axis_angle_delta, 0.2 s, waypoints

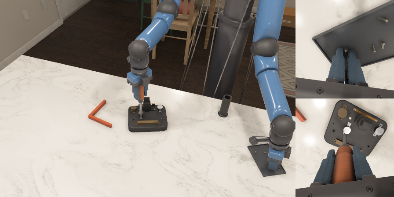R 559 15 939, 0 0 -100, -100 6 0, 32. L 323 555 778, -6 14 -99, -93 -37 0, 9. Base. Camera 1082 658 1674, -49 -55 -68, -75 66 0

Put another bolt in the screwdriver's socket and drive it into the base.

right position: 0.0 0.0 0.1; rotation: 0.44 0.90 -0.02 0.2; gripper: 0.0
left position: -0.1 0.4 0.2; rotation: -0.81 -0.45 -0.39 0.1; gripper: 1.0
base: 0.0 0.0 0.0
